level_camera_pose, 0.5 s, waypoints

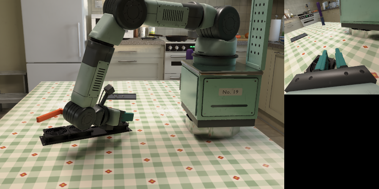R -52 341 999, 57 28 77, 80 0 -60, 26. Camera 400, 0 25 97, 100 -1 0
R487585500557528577580500440026

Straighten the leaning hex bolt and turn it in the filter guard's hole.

R489585501541573554566517427024
